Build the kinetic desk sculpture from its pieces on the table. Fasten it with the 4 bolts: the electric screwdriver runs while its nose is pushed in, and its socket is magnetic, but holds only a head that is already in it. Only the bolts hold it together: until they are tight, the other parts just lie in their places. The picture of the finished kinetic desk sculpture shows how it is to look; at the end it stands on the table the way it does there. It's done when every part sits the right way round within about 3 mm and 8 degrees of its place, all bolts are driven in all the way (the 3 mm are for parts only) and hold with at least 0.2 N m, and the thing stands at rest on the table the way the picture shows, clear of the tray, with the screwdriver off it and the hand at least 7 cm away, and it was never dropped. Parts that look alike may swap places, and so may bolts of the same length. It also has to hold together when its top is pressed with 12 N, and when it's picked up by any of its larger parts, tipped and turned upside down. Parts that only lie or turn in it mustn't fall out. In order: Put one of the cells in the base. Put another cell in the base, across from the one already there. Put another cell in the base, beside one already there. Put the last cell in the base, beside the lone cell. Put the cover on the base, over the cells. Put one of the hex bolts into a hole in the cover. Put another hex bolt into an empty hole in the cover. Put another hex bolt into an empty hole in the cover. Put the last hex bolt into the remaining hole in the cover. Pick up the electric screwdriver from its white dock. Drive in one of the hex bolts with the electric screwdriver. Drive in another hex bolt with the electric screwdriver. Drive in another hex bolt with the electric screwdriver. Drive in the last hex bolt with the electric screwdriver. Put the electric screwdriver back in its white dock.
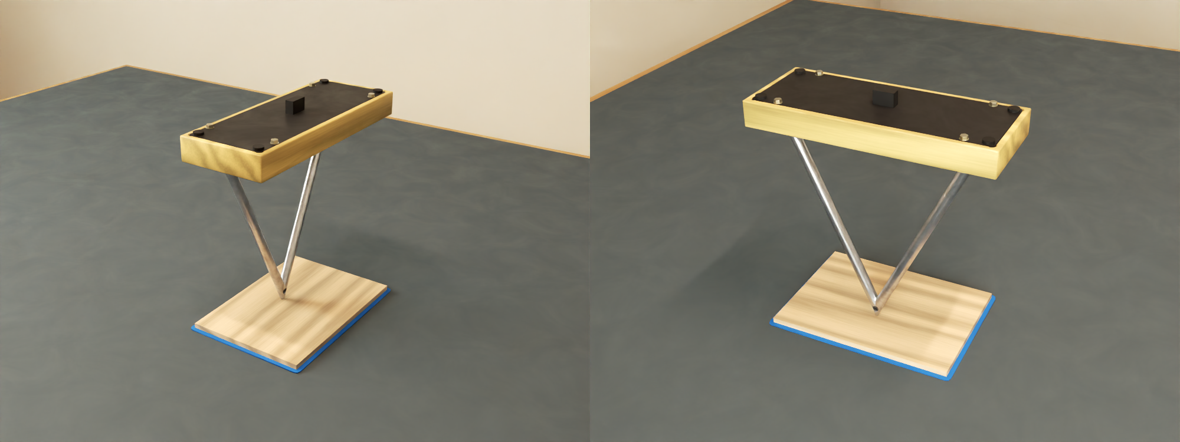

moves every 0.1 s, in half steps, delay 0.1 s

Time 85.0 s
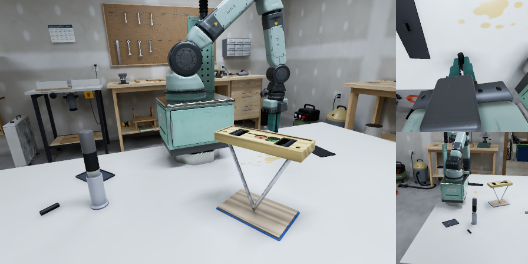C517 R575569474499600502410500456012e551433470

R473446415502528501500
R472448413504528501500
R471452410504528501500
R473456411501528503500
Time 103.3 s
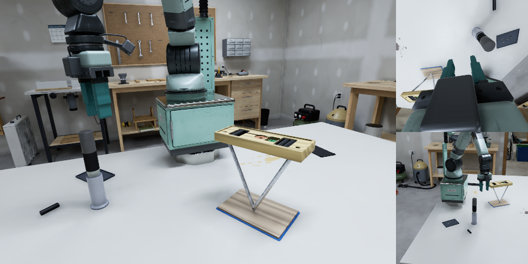C517 R438527371501600501423501564040e477417417

R405526509
R406530509
R404532510
R405534509
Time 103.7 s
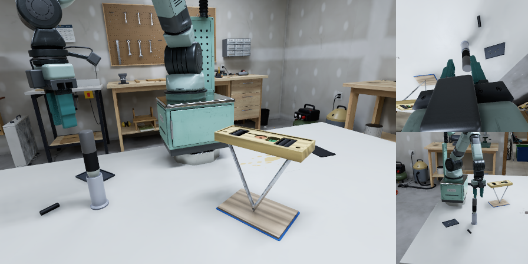C517 R417533373501600500423500564040e464424410

R409542508
R420556507500498500500
R442572504
R465588503
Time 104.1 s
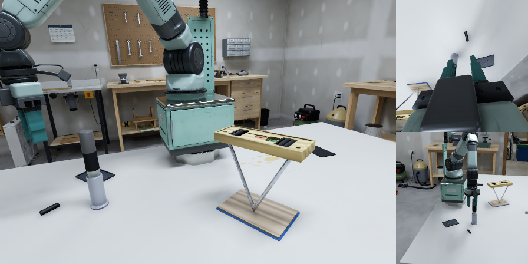C517 R398544374501600501422501563040e450435404

R485598501
R496600501
R499598502
R501588503
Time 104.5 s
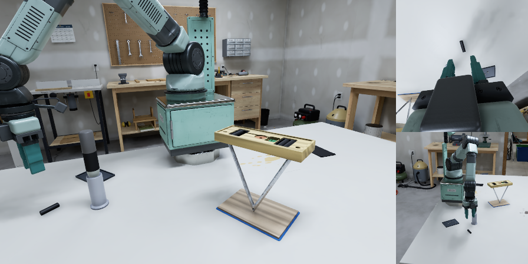C517 R395566375501600501422501563040e441447398

R500568500
R500546500
R502526501
R501510498
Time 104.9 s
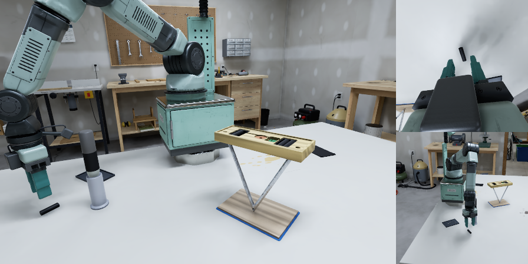C517 R395579375501600501422500563040e437454396

hold
R500500500
hold
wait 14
R502504501500498500485
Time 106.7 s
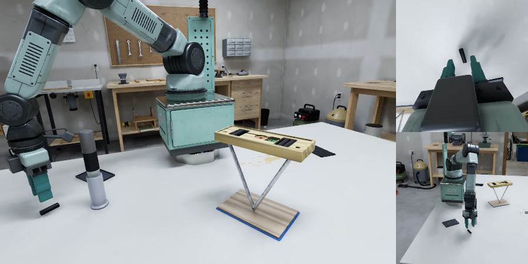C517 R395580375501600500422500563040e437455396

R501512503500496500500
R501524504500494500500
R503534505499490502500
R504540508499488502500
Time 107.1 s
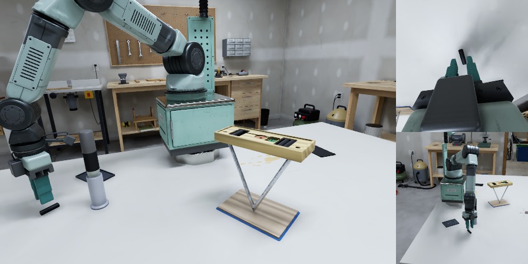C517 R395584376500600500419500559025e435457395

R502536507500492500500
R499524502500496500500
R500516500
R500506500
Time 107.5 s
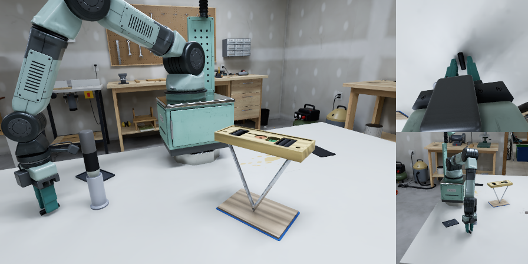C517 R396590377500600500417500556025e433462395

hold
R499500502500500500475
hold
R500500500
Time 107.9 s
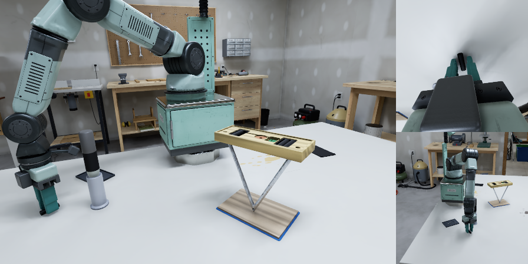C517 R396591377500600500417500556015e433462395

hold
hold
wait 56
R500496500
R500486500
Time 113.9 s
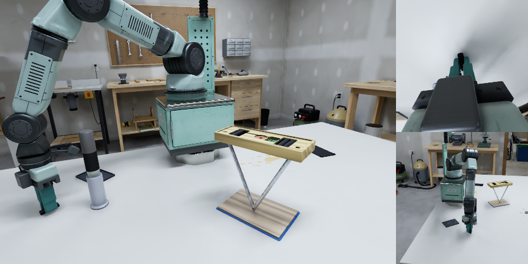C517 R396590377500600500417500556012e433461395

R501464498e516474501
R503436497
R509414492498502499500
R515402488497504501500
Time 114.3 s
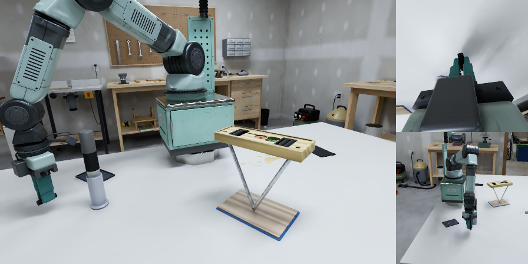C517 R396577376500600499417500556012e438452397

R527402483
R537400476500502500500
R547410471498502499500
R557416468497502501500
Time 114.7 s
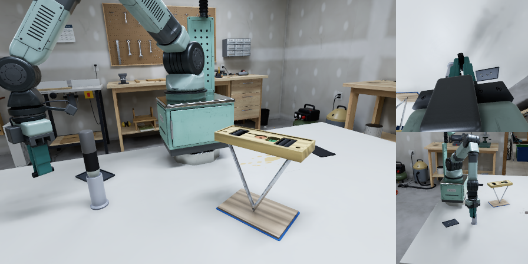C517 R404556371499600498418501558012e451437401

R562426466499504502500
R568430466
R575436466500502500500
R581442466497502501500
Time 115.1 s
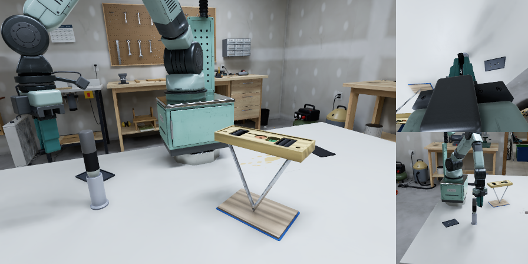C517 R419541364498600497420500559012e466427405

R591448467497502501500
R594454472497504501500
R597460475
R599466482500502500500
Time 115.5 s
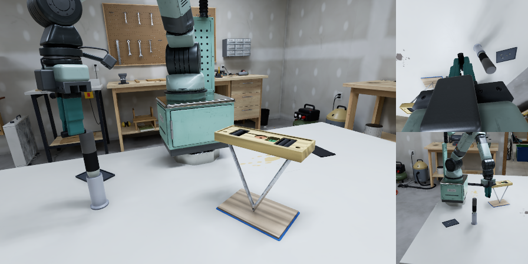C517 R439530357497600496421500561012e480420410

R603468488500502500500
R606472493497502501500
R606478497497502501500e554482535
R604484503498504499500
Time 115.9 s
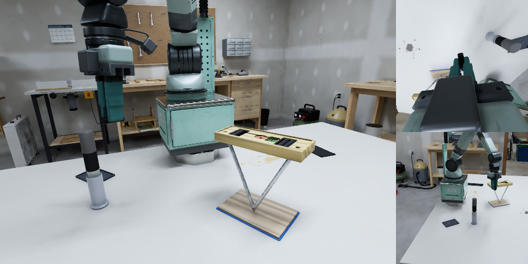C517 R462524355495600494422500562012e492416418

R603490507
R605494514499502502500
R603498521499502502500
R600500529497502501500
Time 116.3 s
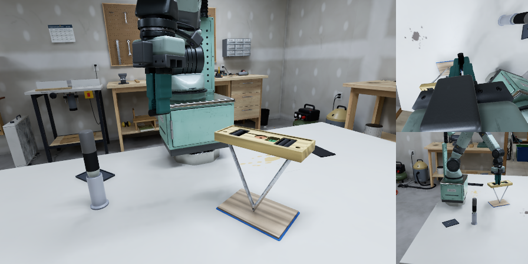C517 R485523358494600494423500564012e500414425

R600502535498502499500
R601508540500502500500
R599514545499504502500
R593520550
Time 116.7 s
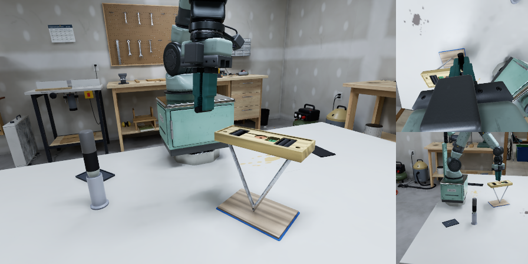C517 R509525368492599492425499566012e506412433

R584528551498502499500
R573538554498502499500
R556544546
R533544528500502500500
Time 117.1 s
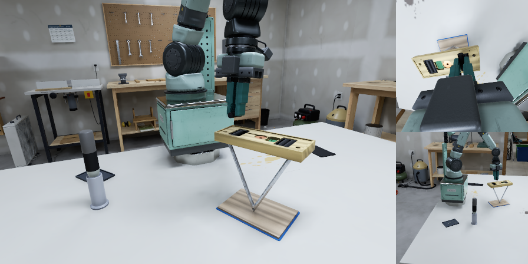C517 R523533378492599491426500567012e513413436

R516536514500502500500
R505522504
R501510498
hold
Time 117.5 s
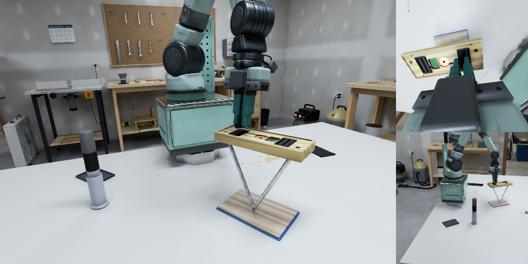C517 R524538379492599491426500567012e517415433

hold
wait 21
R500502500
R500506500
R500508500
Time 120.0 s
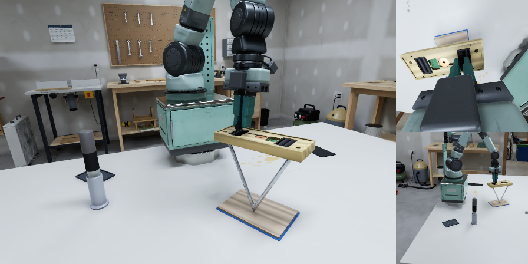C517 R524538379492599491426500567012e517415433

R500510500
R499510502
R501508503
hold
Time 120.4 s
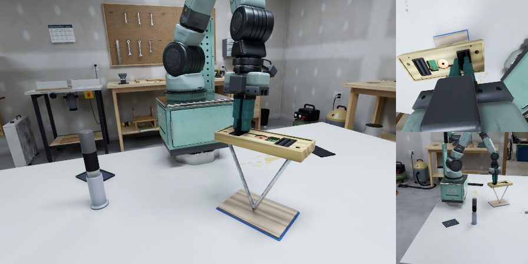C517 R524540379492599491426500567012e518416432

R501504503
R503504503503500497500
R501504503508500494500
R502504501511500491500
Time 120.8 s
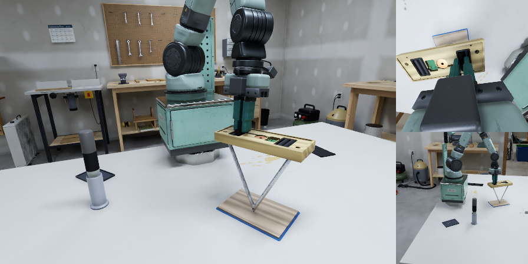C517 R525541380494600494426500567012e517416430

R501504503512500489500
R501504503509500490500
hold
R501502503501498498515
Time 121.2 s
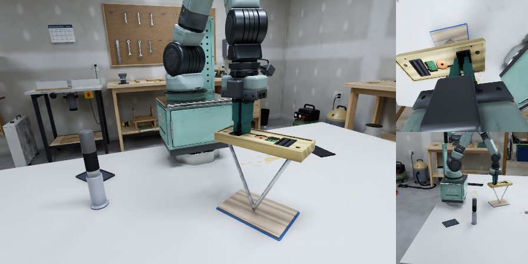C517 R524542380500600500426500568012e514417426

R501500503500498500505
R502500501
hold
hold
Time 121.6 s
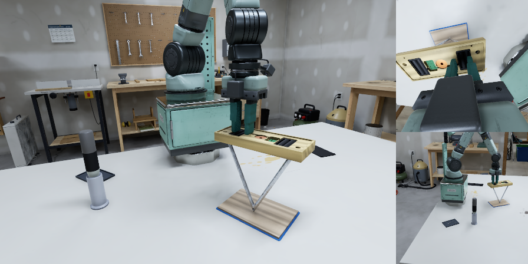C517 R525542380500600500426500567017e514417426

hold
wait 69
R499494502
R499486502500500500527
R511474512500490500500
